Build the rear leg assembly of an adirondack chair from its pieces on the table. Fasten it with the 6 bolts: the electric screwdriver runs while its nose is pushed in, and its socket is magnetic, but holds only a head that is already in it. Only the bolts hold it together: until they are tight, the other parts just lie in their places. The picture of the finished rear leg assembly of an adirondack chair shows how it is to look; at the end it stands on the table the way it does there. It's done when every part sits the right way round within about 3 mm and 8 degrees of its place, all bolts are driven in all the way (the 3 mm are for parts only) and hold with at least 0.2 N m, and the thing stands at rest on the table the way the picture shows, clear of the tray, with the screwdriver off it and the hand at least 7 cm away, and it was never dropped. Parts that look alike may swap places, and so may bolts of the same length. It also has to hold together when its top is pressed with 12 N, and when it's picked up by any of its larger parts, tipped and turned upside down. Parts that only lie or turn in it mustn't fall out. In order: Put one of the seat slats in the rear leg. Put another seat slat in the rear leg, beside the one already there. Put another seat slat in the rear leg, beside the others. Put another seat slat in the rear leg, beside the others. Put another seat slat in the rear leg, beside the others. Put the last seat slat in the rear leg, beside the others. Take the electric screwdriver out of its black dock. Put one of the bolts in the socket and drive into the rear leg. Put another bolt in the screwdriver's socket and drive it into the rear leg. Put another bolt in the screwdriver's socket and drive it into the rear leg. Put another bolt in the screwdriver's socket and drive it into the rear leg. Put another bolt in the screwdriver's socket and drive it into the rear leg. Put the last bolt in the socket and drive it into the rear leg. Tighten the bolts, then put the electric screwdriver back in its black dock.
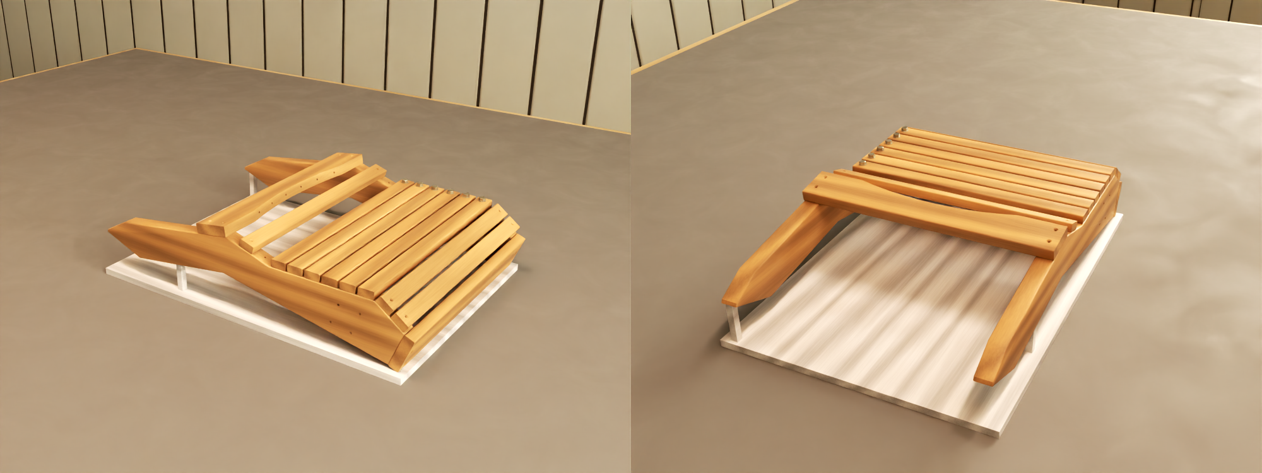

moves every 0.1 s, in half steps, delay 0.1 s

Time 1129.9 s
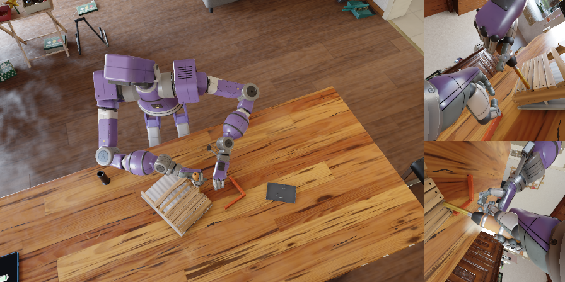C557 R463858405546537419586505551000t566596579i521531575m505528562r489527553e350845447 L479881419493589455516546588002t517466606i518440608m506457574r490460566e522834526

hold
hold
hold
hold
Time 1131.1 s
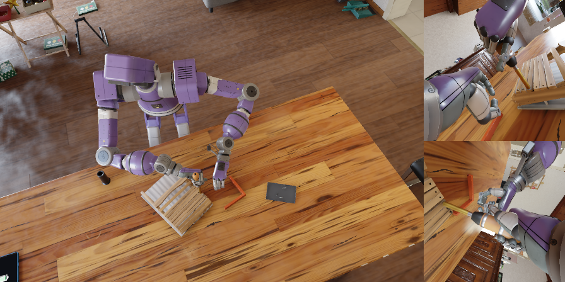C557 R463858405546537419586505551000t566596579i521531575m505528562r489527553e350845447 L479881419493589455516546588002t517466606i518440608m506457574r490460566e522834526

hold
hold
hold
hold
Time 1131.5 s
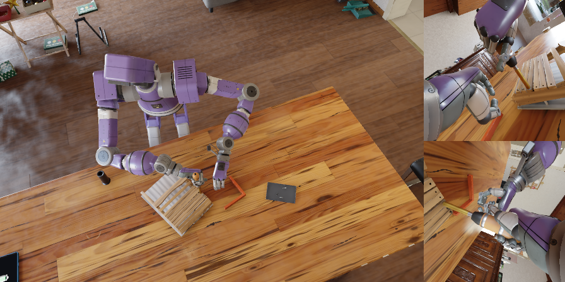C557 R463858405546537419586505551000t566596579i521531575m505528562r489527553e350845447 L479881419493589455516546588002t517466606i518440608m506457574r490460566e522834526

hold
hold
hold
hold
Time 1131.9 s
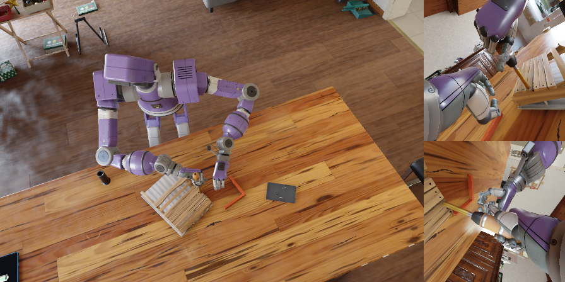C557 R463858405546537419586505551000t566596579i521531575m505528562r489527553e350845447 L479881419493589455516546588002t517466606i518440608m506457574r490460566e522834526

hold
hold
hold
R499506499
